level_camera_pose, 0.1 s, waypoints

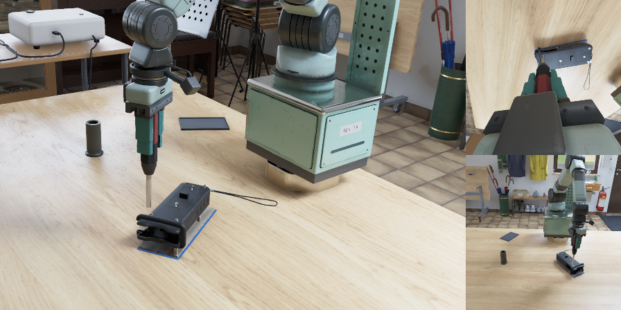R -131 430 1002, 0 100 0, 33 0 94, 30. Camera 1405, 2 40 91, 100 -6 0
R467607501500600500533500594030

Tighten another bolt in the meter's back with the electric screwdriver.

R469610500500600500531500595000
